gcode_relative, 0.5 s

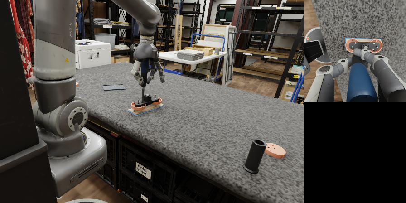R 486 25 169, 3 4 -100, 98 -21 2, 19, tips 0 -18 173, 30 3 176, 0 24 176, -30 95 176. Base. Camera -186 -488 427, 76 52 -40, 59 -81 7

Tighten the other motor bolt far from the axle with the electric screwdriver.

G91 G1 X-1.1 Y-0.2 Z-0.6 A0.0 B0.0 C0.0 S4.2
